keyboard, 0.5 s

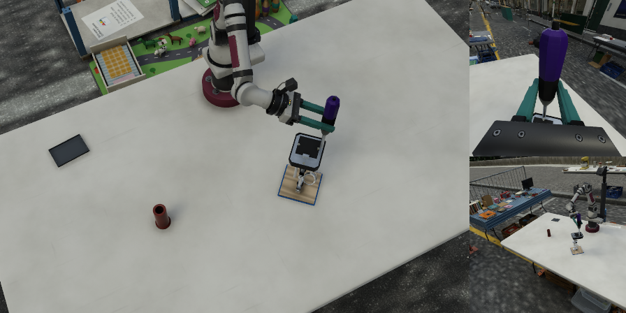R 245 1173 787, 93 35 -14, -15 0 -99, 34. Camera 1519, -1 87 50, 100 1 0

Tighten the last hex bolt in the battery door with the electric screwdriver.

> a6 f5 w2 x33
